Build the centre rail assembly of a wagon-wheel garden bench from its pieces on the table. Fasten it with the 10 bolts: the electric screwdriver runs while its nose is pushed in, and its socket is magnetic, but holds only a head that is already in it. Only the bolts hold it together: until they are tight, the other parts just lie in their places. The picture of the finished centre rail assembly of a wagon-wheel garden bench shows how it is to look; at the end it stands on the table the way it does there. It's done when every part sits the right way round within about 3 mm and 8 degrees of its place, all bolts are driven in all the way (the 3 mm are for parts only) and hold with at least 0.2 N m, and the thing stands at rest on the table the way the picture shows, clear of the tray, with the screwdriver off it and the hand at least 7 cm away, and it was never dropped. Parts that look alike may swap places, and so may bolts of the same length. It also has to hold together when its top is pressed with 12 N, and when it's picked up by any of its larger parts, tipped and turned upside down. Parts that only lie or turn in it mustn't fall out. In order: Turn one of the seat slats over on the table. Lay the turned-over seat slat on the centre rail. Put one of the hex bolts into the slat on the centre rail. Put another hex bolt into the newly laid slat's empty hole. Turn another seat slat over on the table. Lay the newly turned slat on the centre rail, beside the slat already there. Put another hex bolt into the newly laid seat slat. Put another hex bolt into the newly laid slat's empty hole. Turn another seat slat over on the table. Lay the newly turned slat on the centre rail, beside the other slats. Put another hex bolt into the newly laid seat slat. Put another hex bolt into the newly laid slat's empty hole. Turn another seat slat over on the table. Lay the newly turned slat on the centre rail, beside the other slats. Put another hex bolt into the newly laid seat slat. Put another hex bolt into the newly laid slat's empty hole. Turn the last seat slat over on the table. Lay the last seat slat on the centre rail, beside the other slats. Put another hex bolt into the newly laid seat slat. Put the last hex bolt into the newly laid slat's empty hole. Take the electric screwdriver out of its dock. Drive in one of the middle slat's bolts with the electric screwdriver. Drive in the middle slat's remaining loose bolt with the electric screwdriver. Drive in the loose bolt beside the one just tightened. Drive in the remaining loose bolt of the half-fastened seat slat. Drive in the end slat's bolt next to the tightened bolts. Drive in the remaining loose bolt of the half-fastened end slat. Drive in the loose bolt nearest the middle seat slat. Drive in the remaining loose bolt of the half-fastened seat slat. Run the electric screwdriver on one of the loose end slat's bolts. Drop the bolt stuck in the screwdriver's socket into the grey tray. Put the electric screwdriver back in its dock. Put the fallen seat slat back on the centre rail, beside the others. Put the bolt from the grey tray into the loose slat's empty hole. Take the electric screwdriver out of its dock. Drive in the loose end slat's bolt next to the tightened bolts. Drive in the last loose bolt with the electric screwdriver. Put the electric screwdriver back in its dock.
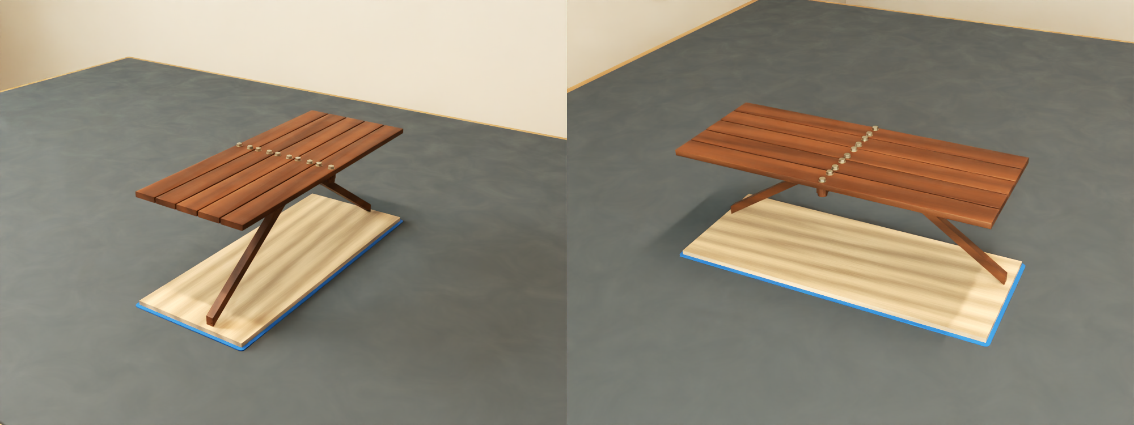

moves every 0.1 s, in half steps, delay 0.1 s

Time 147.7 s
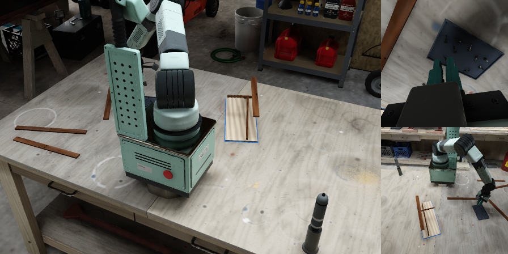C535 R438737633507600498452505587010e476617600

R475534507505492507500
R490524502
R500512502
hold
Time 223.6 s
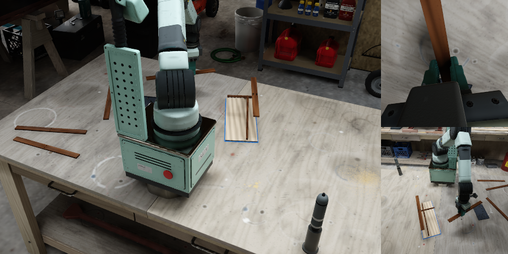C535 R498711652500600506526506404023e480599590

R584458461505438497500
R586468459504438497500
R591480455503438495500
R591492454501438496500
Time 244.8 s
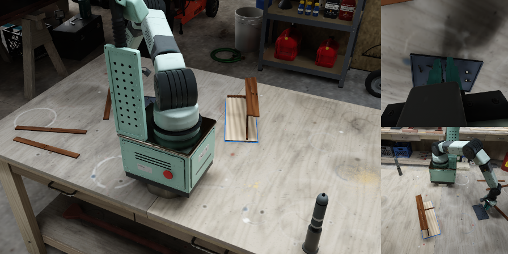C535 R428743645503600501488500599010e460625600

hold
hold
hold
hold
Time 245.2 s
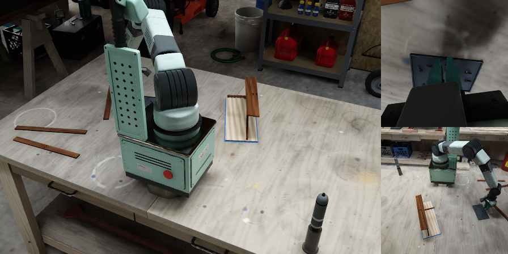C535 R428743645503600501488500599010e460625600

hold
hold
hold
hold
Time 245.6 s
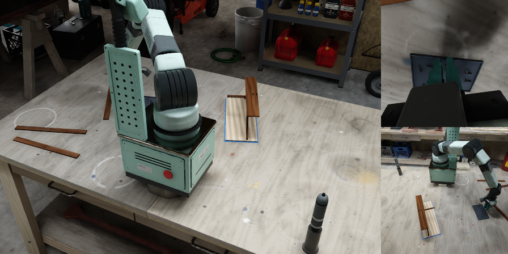C535 R428743645503600501488500599010e460625600

hold
hold
hold
hold
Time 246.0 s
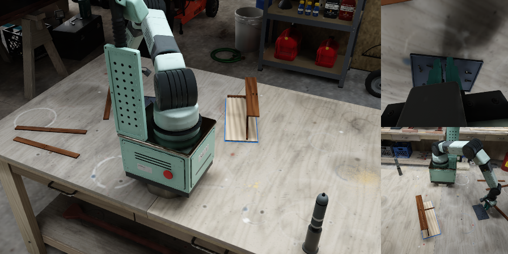C535 R428743645503600501488500599010e460625600

hold
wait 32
R504500499
R508502498
R510504500
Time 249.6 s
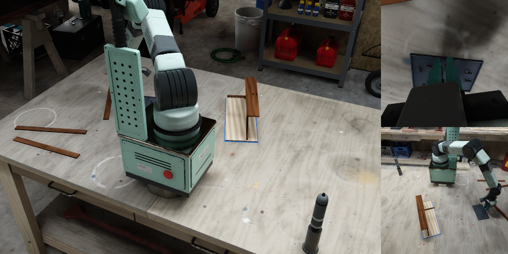C535 R428743645503600501488500599010e460625600

R511504502
R513504502
R513504502
R513504502500498500500
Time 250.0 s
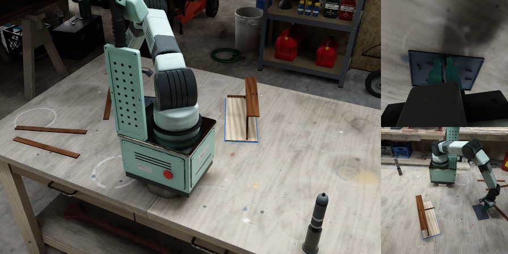C535 R431744645503600501488500599010e462625601

R511502502
R511502502
R510502500
R512502500
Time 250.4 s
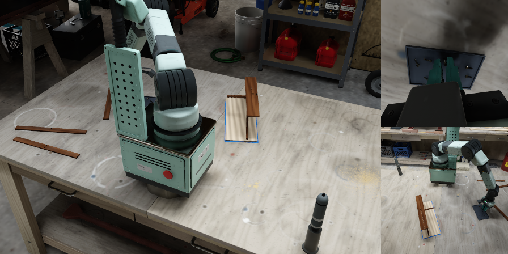C535 R433745645503600501487500599010e463625601

R513502502
R511502504
R511504502
R511504502
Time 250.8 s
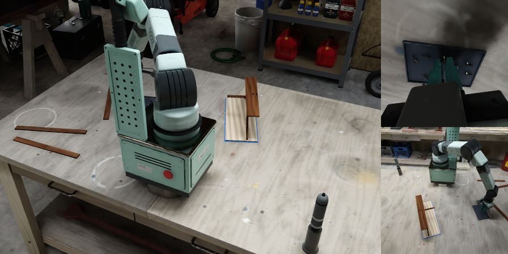C535 R435745646503600501487500599010e465625602

R510506500500498500500
R508508500
R504510501
R502510502
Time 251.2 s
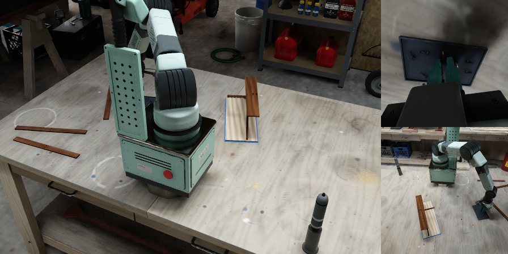C535 R437746646503600501486500599010e466625602

R500512502
R498510500
R498506500
R500504500
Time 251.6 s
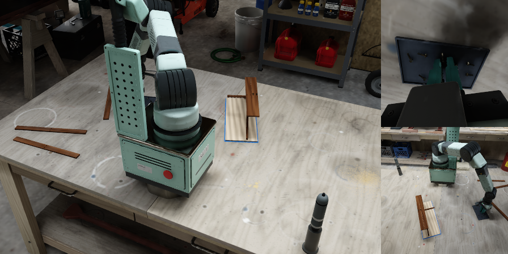C535 R438749646503600501486500599010e465627603

R500504500
R500506500
R500500500
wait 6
R500500500500500500490
hold
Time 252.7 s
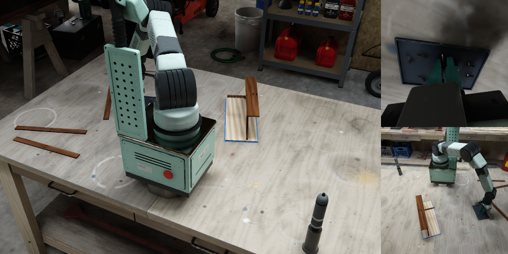C535 R438749646503600501486500599010e465628603

hold
hold
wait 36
R500498500
R500490498
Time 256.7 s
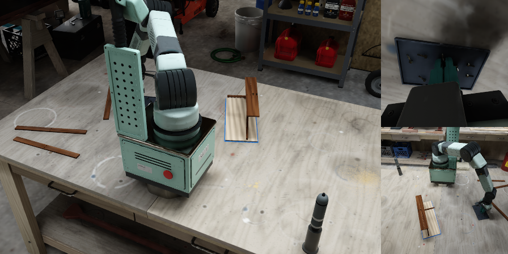C535 R438749646503600501486500599006e465627603

R502476498
R507458496496502503500
R515442495493506505500
R533428489488514511500
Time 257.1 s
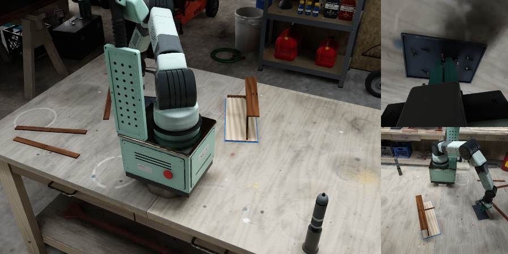C535 R438743645502600499487501599006e467624602

R544420483485518515500
R556412483482522520500
R561414480480524522500
R569416478480528522500
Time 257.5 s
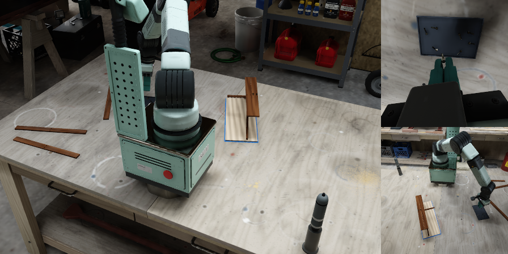C535 R450724642488599488502512599006e488610597

R573420479481528518500
R580422482482528510500
R584428481482526502500
R590434480482524489500
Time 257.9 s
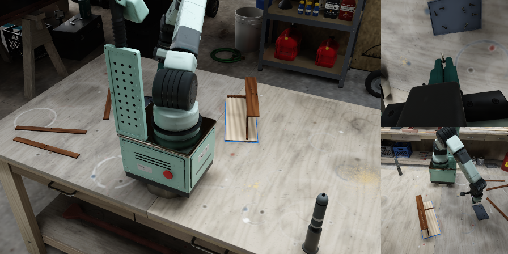C535 R463709638477595481518524596006e500604592

R600440478481522477500
R606446477479520465500
R605456475477516458500
R607464475476510450500
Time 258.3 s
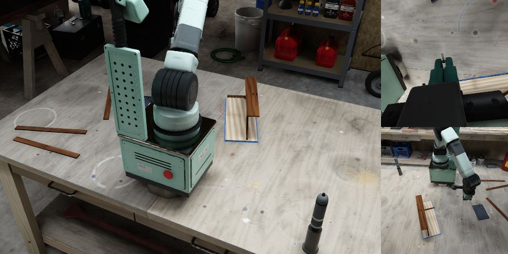C535 R487696633494595469539531586006e502595585

R608476477473506448500
R614484477473504444500
R616492479475504444500
R615500483476502442500
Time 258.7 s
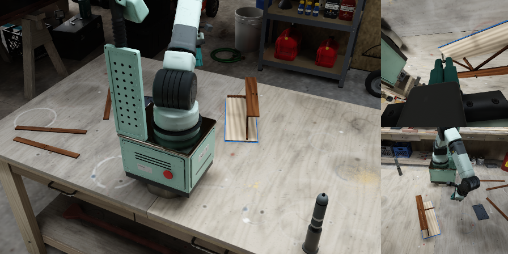C535 R507692629522586454552530580006e499597587

R616508489476500442500
R617514493476498440500
R617516495476498440500
R615522496474500440500
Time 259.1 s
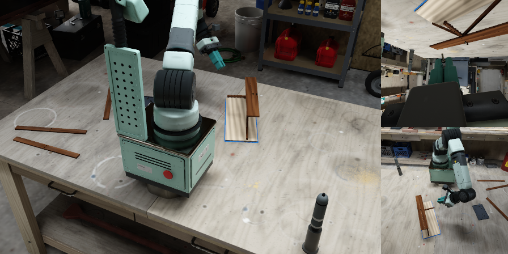C535 R530694627552562441563519575006e495607595

R613528496474502440500
R603538496475502444500
R591546498478502451500
R567554499485502464500
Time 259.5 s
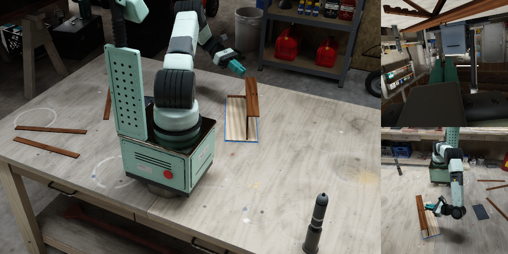C535 R553700626568526431570505571006e495629605

R539554500492500479500
R516544501
R506526501
R502512500
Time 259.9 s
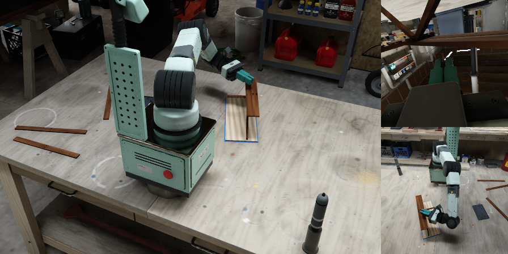C535 R560710625570514430571500571006e498649608

R500506500
hold
hold
hold
hold
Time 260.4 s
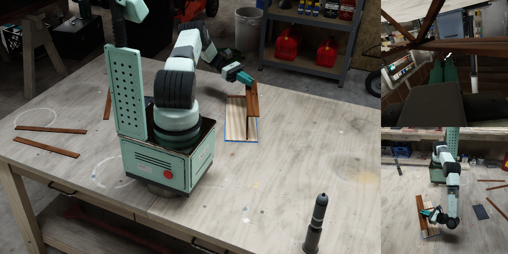C535 R560711625570514430571500571006e498650608

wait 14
R500500498
R499500494
R498502488
R497504476
R495506466
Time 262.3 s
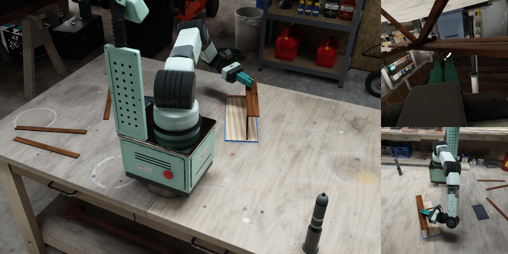C535 R560711623570514430571500571006e498647608

R495506462
R495506464
R497504472
R497502482
